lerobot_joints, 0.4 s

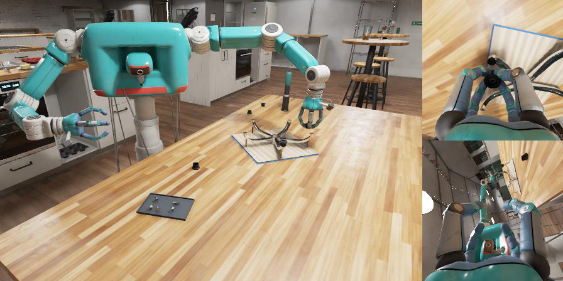R joints 20 42 -30 97 -45 57 -21, 402 -121 188, 0 100 0, -93 0 -37, 50, tips 0 -31 123, 32 0 123, 0 32 123, -32 0 124. L joints 46 91 -76 67 -71 63 -47, 366 686 104, 0 0 -100, 87 -50 -1, 17, tips 0 13 122, 13 0 122, 0 -18 123, -18 0 123. Torso joints 464. Base. Camera 1329 67 512, -89 18 -41, 20 98 0
{"right_j1.pos": 19.7, "right_j2.pos": 42.1, "right_j3.pos": -30.5, "right_j4.pos": 96.9, "right_j5.pos": -44.9, "right_j6.pos": 56.9, "right_j7.pos": -20.9, "right_grip.pos": 39, "right_thumb_x.pos": 0.0, "right_thumb_y.pos": -31.4, "right_thumb_z.pos": 123.5, "right_index_x.pos": 32.1, "right_index_y.pos": 0.0, "right_index_z.pos": 123.3, "right_middle_x.pos": 0.0, "right_middle_y.pos": 31.6, "right_middle_z.pos": 123.3, "right_ring_x.pos": -31.9, "right_ring_y.pos": 0.0, "right_ring_z.pos": 123.8, "left_j1.pos": 46.3, "left_j2.pos": 91.0, "left_j3.pos": -75.6, "left_j4.pos": 67.1, "left_j5.pos": -70.6, "left_j6.pos": 62.7, "left_j7.pos": -47.3, "left_grip.pos": 13, "left_thumb_x.pos": 0.0, "left_thumb_y.pos": 12.6, "left_thumb_z.pos": 122.4, "left_index_x.pos": 12.8, "left_index_y.pos": 0.0, "left_index_z.pos": 122.3, "left_middle_x.pos": 0.0, "left_middle_y.pos": -17.8, "left_middle_z.pos": 122.7, "left_ring_x.pos": -17.7, "left_ring_y.pos": 0.0, "left_ring_z.pos": 122.6, "t1.pos": 464.1, "forward.pos": 0.0, "left.pos": 0.0, "turn_left.pos": 0.0}

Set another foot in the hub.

{"right_j1.pos": 19.7, "right_j2.pos": 42.1, "right_j3.pos": -30.5, "right_j4.pos": 96.9, "right_j5.pos": -44.9, "right_j6.pos": 56.9, "right_j7.pos": -20.9, "right_grip.pos": 40, "right_thumb_x.pos": 0.0, "right_thumb_y.pos": -31.5, "right_thumb_z.pos": 123.5, "right_index_x.pos": 32.2, "right_index_y.pos": 0.0, "right_index_z.pos": 123.2, "right_middle_x.pos": 0.0, "right_middle_y.pos": 32.5, "right_middle_z.pos": 123.2, "right_ring_x.pos": -32.0, "right_ring_y.pos": 0.0, "right_ring_z.pos": 123.7, "left_j1.pos": 46.7, "left_j2.pos": 88.6, "left_j3.pos": -75.5, "left_j4.pos": 63.5, "left_j5.pos": -70.7, "left_j6.pos": 63.4, "left_j7.pos": -48.5, "left_grip.pos": 2, "left_thumb_x.pos": -1.0, "left_thumb_y.pos": 3.5, "left_thumb_z.pos": 117.6, "left_index_x.pos": -0.3, "left_index_y.pos": -2.0, "left_index_z.pos": 115.3, "left_middle_x.pos": -3.0, "left_middle_y.pos": 0.1, "left_middle_z.pos": 112.9, "left_ring_x.pos": -0.8, "left_ring_y.pos": -2.0, "left_ring_z.pos": 113.7, "t1.pos": 464.1, "forward.pos": 0.0, "left.pos": 0.0, "turn_left.pos": 0.0}
